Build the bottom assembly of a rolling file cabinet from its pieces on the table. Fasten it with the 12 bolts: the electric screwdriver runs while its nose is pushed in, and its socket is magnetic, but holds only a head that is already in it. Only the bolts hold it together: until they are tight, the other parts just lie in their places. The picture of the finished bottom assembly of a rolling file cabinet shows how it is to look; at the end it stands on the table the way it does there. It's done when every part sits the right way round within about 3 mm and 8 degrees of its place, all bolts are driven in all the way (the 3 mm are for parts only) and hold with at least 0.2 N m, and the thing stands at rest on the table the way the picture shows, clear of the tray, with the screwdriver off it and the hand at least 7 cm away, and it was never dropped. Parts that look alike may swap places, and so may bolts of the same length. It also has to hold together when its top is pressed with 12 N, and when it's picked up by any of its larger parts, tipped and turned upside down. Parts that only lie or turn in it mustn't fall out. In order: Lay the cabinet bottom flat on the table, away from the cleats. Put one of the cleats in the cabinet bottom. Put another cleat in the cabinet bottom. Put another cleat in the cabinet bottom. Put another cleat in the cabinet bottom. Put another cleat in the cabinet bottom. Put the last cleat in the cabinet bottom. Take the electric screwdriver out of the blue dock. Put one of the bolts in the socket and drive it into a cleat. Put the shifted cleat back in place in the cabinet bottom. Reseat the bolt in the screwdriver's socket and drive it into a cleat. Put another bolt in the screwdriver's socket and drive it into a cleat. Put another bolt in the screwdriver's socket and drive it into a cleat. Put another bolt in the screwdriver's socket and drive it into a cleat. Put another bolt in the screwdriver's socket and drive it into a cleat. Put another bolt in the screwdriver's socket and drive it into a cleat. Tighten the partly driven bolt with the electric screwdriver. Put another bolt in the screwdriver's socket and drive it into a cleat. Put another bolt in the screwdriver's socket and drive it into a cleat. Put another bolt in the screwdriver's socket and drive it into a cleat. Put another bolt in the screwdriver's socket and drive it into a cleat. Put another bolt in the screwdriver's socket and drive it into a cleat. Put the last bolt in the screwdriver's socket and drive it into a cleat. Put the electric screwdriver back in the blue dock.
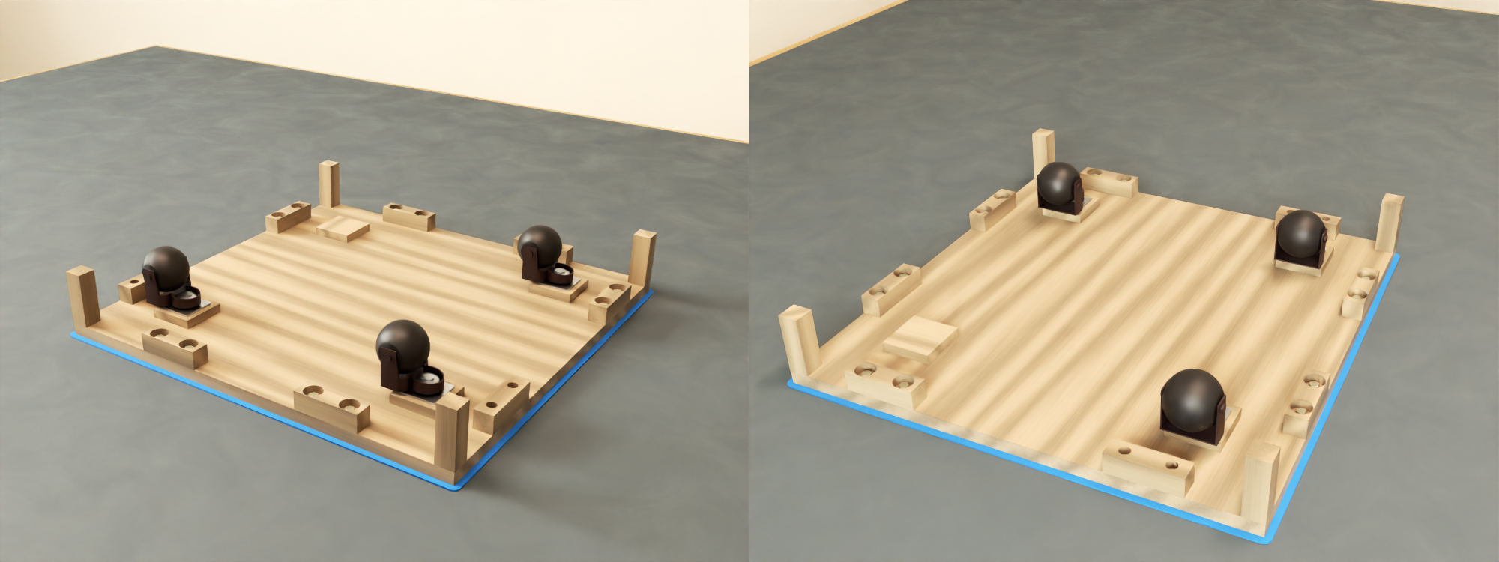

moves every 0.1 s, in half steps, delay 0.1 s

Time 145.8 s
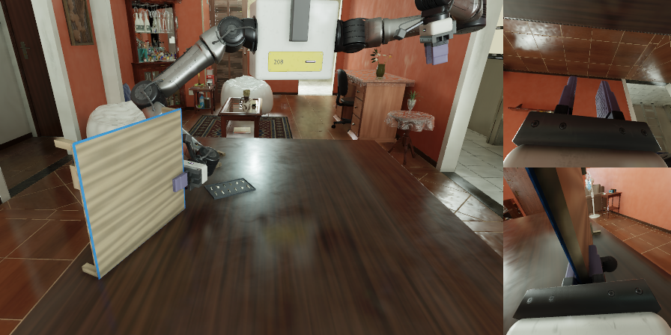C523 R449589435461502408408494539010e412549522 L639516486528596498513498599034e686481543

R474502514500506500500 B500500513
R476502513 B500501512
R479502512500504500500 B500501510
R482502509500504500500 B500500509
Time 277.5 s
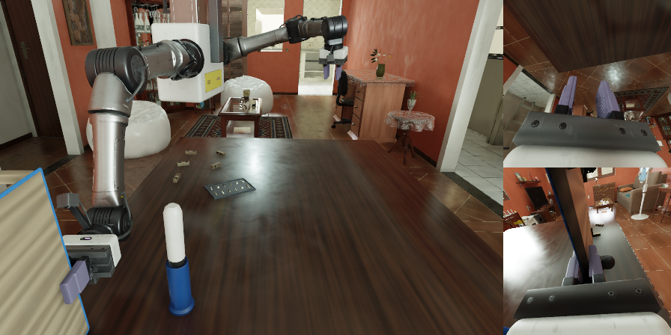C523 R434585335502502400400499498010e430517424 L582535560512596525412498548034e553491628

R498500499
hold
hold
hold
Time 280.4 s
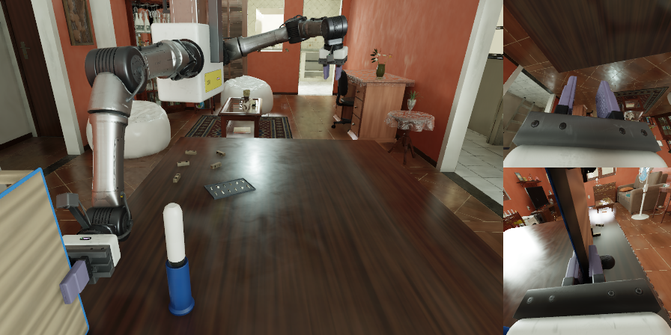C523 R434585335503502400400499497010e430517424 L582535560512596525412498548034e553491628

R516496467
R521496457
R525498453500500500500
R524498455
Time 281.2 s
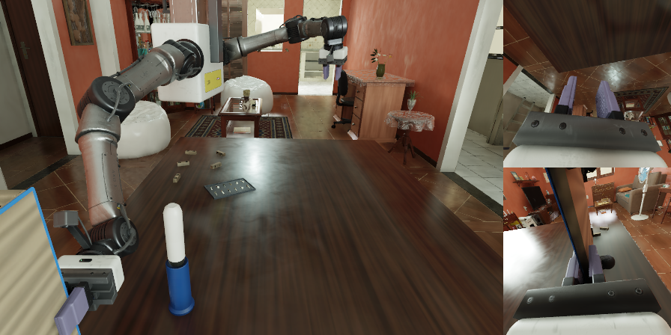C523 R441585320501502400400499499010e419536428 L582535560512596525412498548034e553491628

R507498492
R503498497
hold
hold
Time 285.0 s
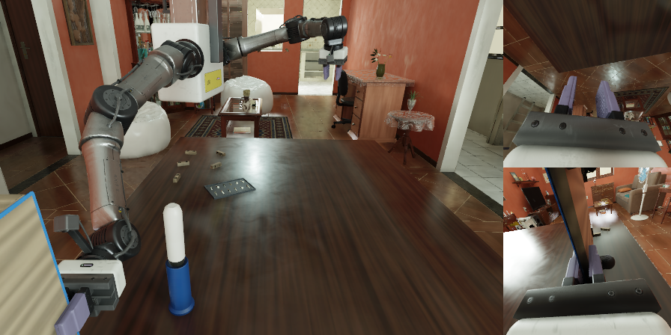C523 R442585318500502400400499500010e420541428 L582536560512596525412498548034e553491628

Re501490492 L500518500e500522500
R501496498e501486490 L500522500
Re506482487 L501528498
Re515476488 L501528498e498530499
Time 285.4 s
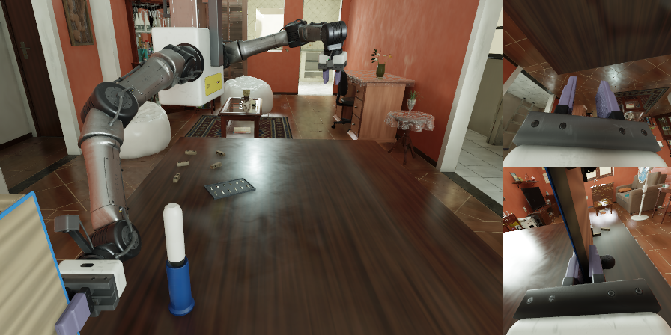C523 R442585318500502400400499500010e421539427 L582540560511596525412498548034e553495628

Re525476488 L500534500
Re539472486 L500536500e498538499
Re548474489 L500540500e500540500
R503498497e553482493 L501544498e500544500
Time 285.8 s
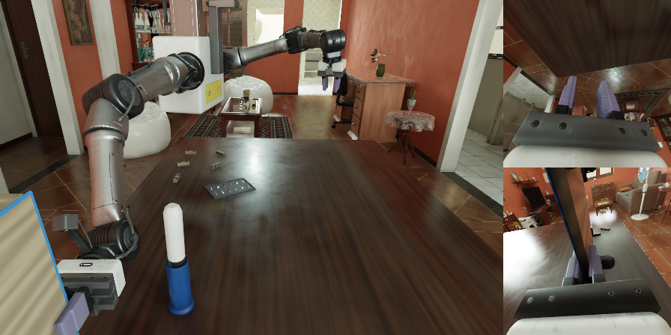C523 R442585318500502400400499500010e425533425 L582547560512596525412498548034e553501628

Re547488497 L501544498e500546500
Re540494499 L501546498e498546499
Re535498502 L498546499e500546500
Re528502503 L500546500e500548500
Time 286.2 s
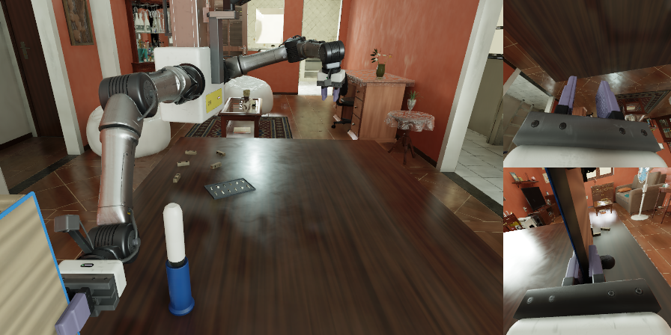C523 R442585318500502400400499500010e435531424 L582557560512596525412498548034e553511628

Re523504506 L500546500e500548500
Re521506507 L501548498e500548500
L501546498e500546500
Re514510507 L501544498e500544500
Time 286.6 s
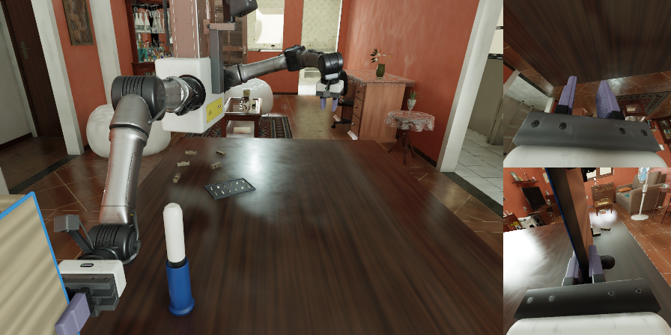C523 R442585318500502400400499500010e440531425 L582567560512596525412498548034e553521628

L500540500
Re510510508 L500540500e500540500
Re510512508 L501536498e498538499
R501498498 L501536498e496540499
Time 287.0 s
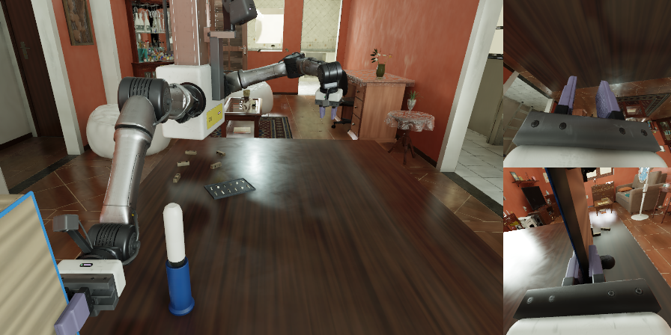C523 R442585318500502400400499500010e443532426 L582575560511596525412498547034e553528628

L501524498
L500524500e500526500
L500520500
R501500498 L500520500
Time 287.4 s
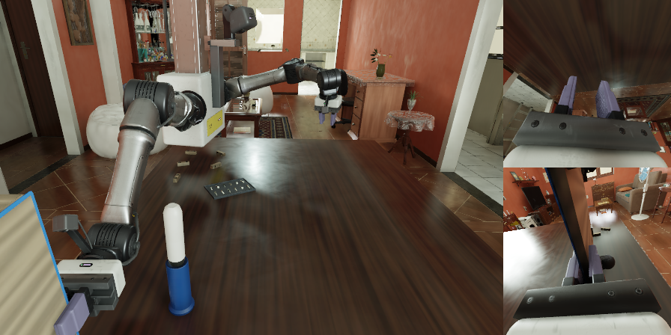C523 R442585318500502400400499500010e445534427 L582581560512596525412498548034e553535628

L501510498
hold
R501498498
hold
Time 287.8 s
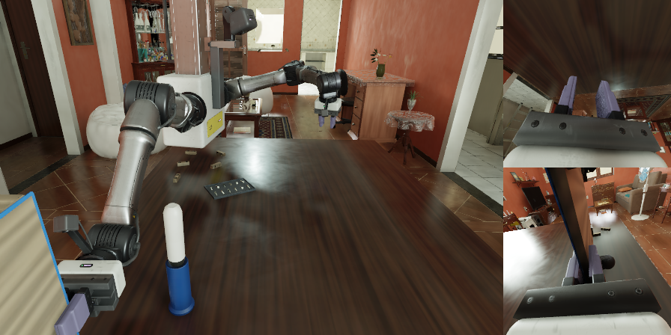C523 R442585318500502400400499500010e445535427 L582583560512596525412498548034e553537628

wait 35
R503498491
R506496477500500500500
R505496466
R503498461
R502500463
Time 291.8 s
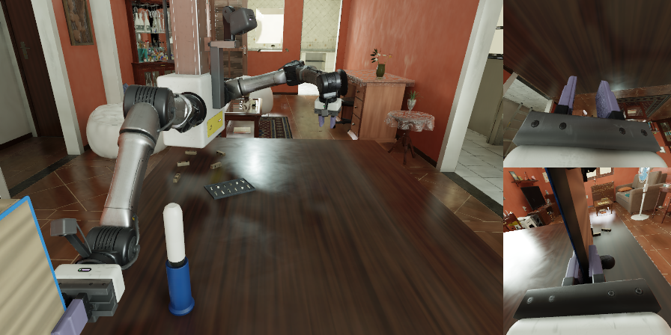C523 R443584314500503400400499500010e444538427 L582583560512596525412498548034e553537628

R502498463
R502498463
R503500461
R504500465
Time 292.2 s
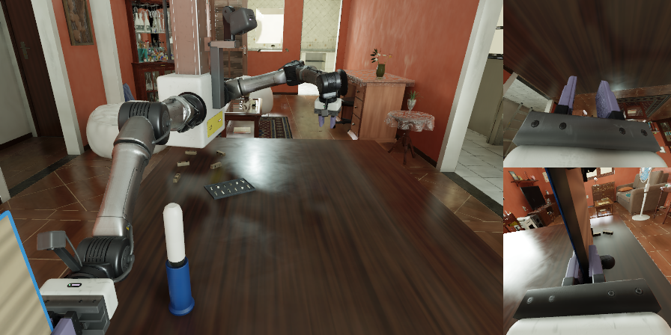C523 R443585307500503400400499500010e441547424 L582583560512596525412498548034e553537628

R501498473
R501498477
R498498480e494550498
R496498488 Le500500500
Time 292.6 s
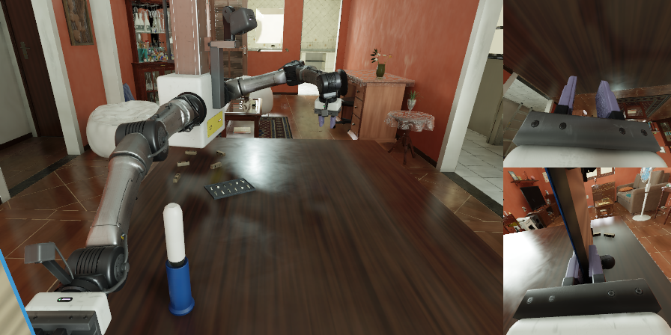C523 R443585301500503400400499500010e439558423 L582583560512596525412498548034e553537628

hold
hold
hold
hold
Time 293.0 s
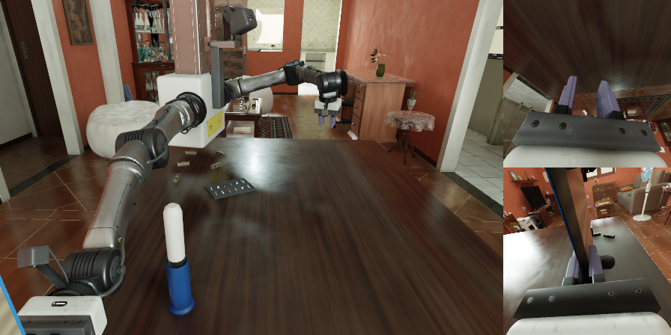C523 R443585299501502400400499499010e439562423 L582583560512596525412498548034e553537628

hold
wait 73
R492496497
R482496498
R471496498
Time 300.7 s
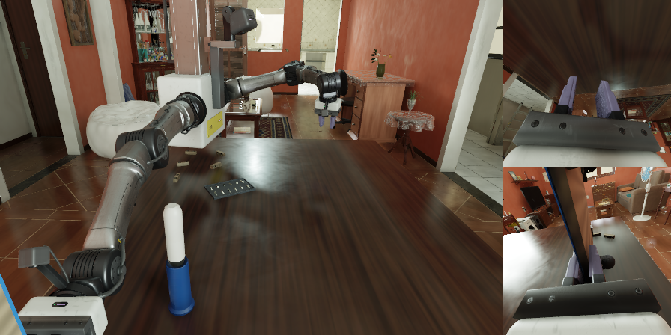C523 R443585299501503400400499499010e439562423 L582583560512596525412498548034e553537628

R465496496
R465496496
R469494498
R471496498
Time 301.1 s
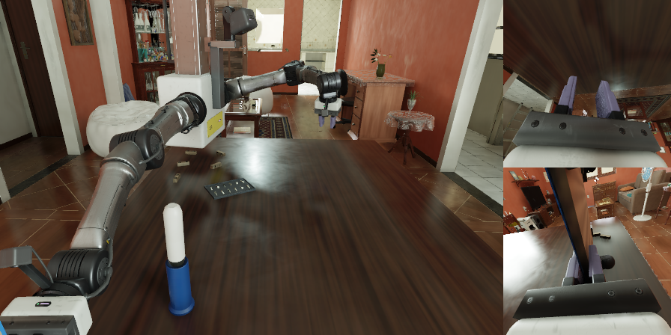C523 R437584299502503400400499498010e435563423 L582583560512596525412498548034e553537628

R471496498
R477498500
R482496504498502499500
R490496509e494468500
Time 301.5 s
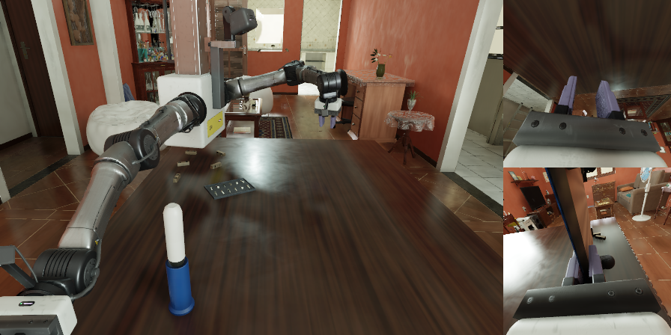C523 R432585299502503400400499498010e432563424 L583583560512596525412498548034e553537628

R495494515 Le500500500
R495494520e508450503
R495494520
R495492520
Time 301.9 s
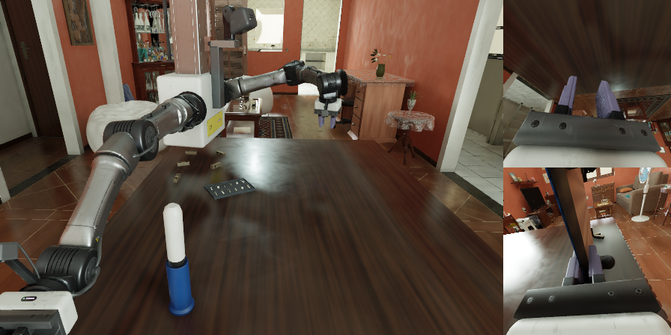C523 R431585302501502400400499499009e433555424 L583583560511596525412498548034e553538628

R500498519
R500500525
R503498535
R501498545
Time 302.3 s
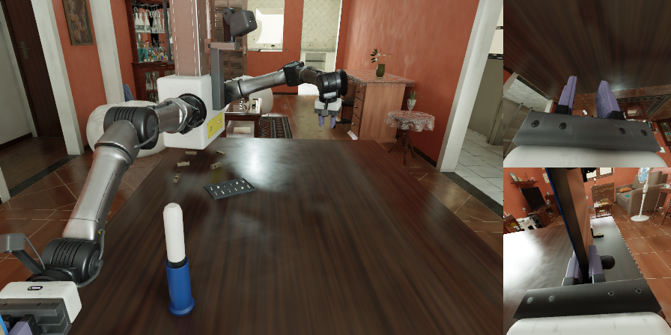C523 R430585307501502400400499499010e434547425 L582583560512596525412498548034e553538628

R502500549500502500500e526444509
R500500549
R500498549
R498498548
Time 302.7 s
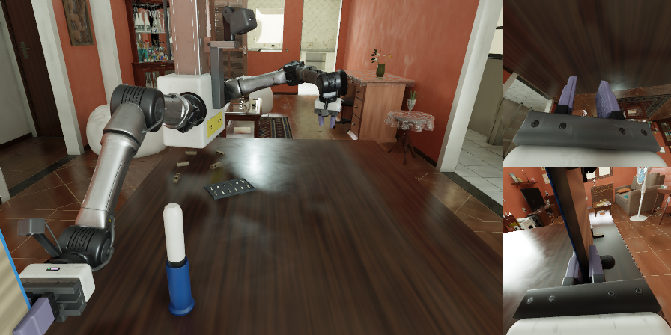C523 R431585317500502400400499500010e439536427 L582582560512596525412498547034e553537628

R498496550
R498496548
R501498545
R502500530
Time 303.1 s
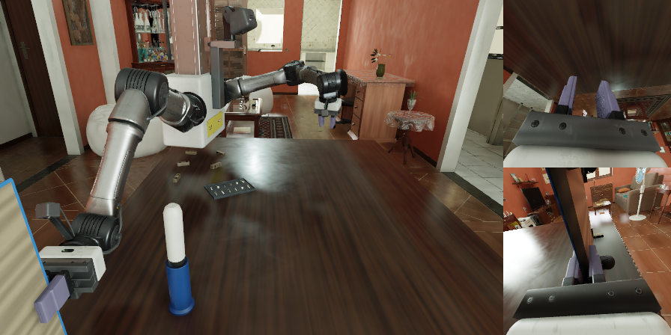C523 R430584327500502400400499500010e441528430 L582583560512596525412498548034e553537628

R502500513
hold
hold
hold
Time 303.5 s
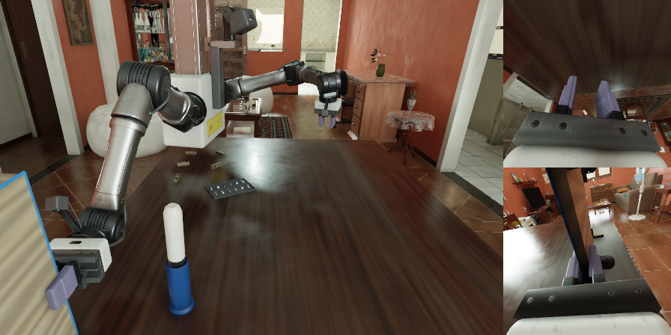C523 R430585332500502400400499500010e442525431 L582583560512596525412498548034e553537628

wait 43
L501496498
L501492498
L501486498e500484500
R501500498 L500482500
L498476499e502474501
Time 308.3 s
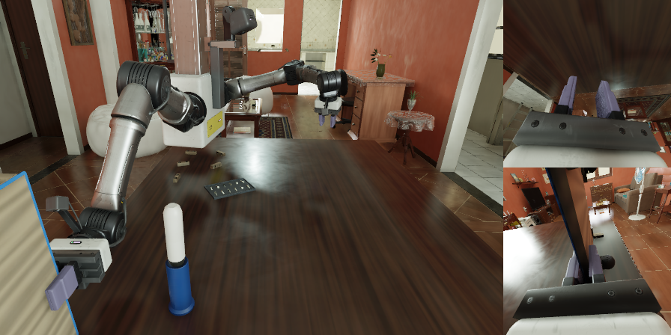C523 R430585332500502400400499500010e442525431 L582581560512596525412498548034e553536628

L499474497
Re497490490 L501466498e500464500
Re496492488 L501468498e500464500
L501460498e502456501
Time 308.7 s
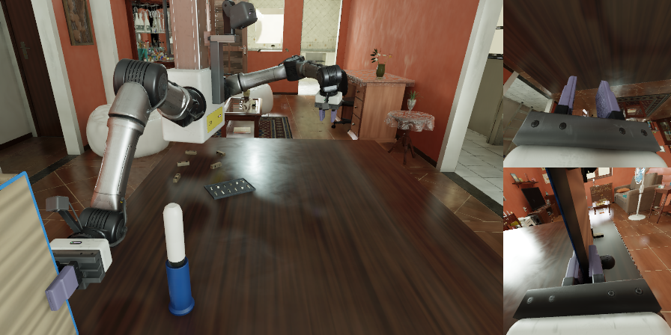C523 R430585332500502400400499500010e441524429 L582576560511596525412498548034e553531628

L501462498e502460501
L501458498e500458500
Re486490491 L500456500e500456500
Re484490490 L500454500e500452500
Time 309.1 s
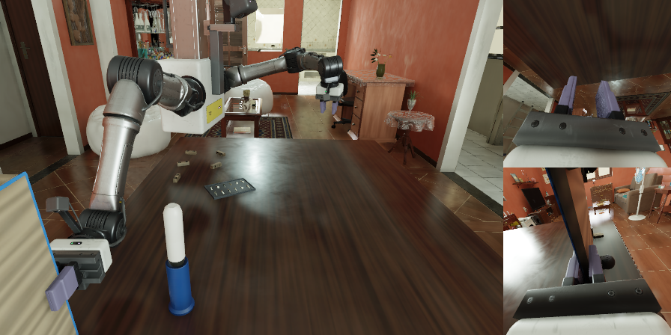C523 R430585332500502400400499500010e438522427 L583567560512596525412498548034e553522628

R500498500e484490492 L501452498e500452500
Re482492492 L499452497e500452500
Re481492493 L499454497e500452500
Re480494495 L500454500e500452500
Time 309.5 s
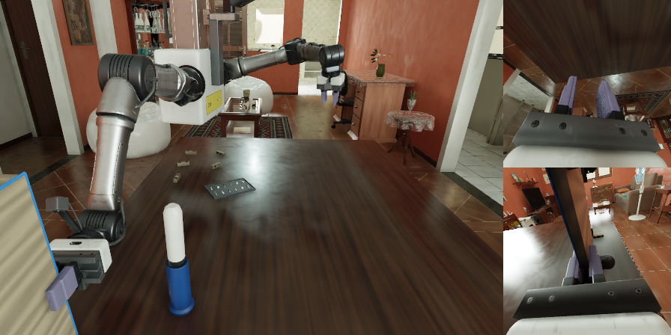C523 R430585331500502400400499500010e435520425 L582558560512596525412498548034e553512628

Re480494495 L500456500e502456501
Re480496497 L500456500e502458501
L501458498e502458501
L501462498e500460500
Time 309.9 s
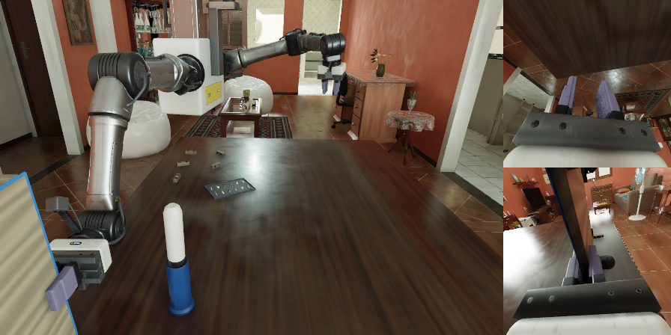C523 R430585332500502400400499500010e430519424 L582548560512596525412498548034e553503628

L501464498
R500498500e487500502 L500468500e500468500
R500496500 L500470500
Re485498501 L498474499e502470501
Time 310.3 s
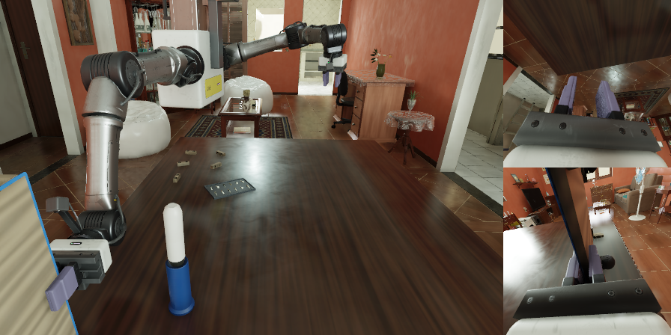C523 R430585332500501400400499500010e427519424 L583541560512596525412498548034e553496628

L499482497
L500482500
L500492500e502490501
L500492500
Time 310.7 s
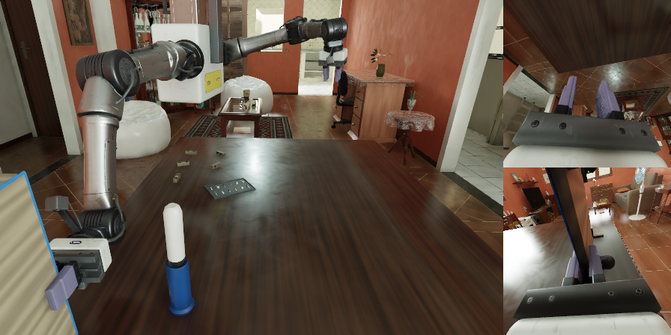C523 R430585332500502400400499500010e425519424 L582537560512596525412498548034e553492628

hold
hold
hold
hold
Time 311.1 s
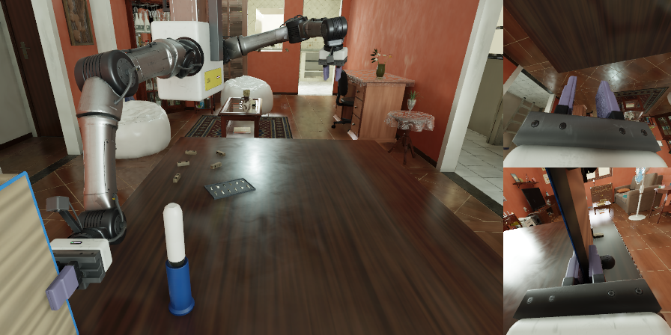C523 R430585332500502400400499500010e424520425 L582536560512596525412498548034e553490628

hold
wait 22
R501498503
R500498519
R499500540500502500500
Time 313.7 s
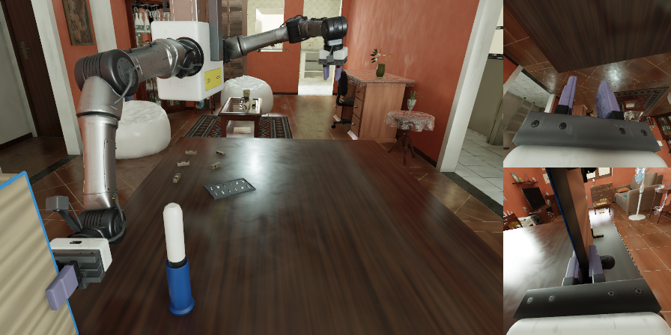C523 R430585332500502400400499500010e424519425 L582536560512596525412498548034e553490628

R502500556 L500500500
R503498558
R502496562500502500500e522466497
R502498562
